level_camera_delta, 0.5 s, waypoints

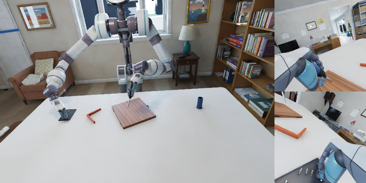R -653 743 978, 12 99 -7, 54 -12 -84, 0, tips 24 50 133, 28 65 135, 9 55 84. L -96 581 1009, -32 89 -33, 7 37 93, 21, tips 22 -36 153, 34 -79 154, 8 -77 154. Base. Camera 760, -4 49 87, 100 9 0

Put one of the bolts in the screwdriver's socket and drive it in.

R510494500500500501500t501502499i501498499m500500500 L500499501501501499485t503469489i497518494m500513495 B500500500
